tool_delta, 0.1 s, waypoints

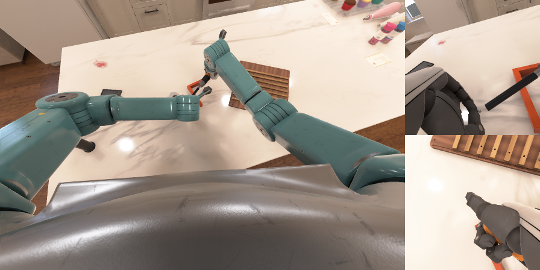R 6 484 543, -55 47 69, 55 83 -12, 0, tips 67 94 79, 22 38 66, 5 35 56. L -80 497 336, 19 94 28, 81 0 -58, 0, tips 18 -39 106, 19 -51 108, 7 -45 63. Base. Head -4 68. Camera 550, 0 93 38, 100 0 0

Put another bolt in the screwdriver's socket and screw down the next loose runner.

R496500500500500500500t497502500i500503495m500505499 L500499500500500500500t501495498i501505496m500501501 B500500500 E503500
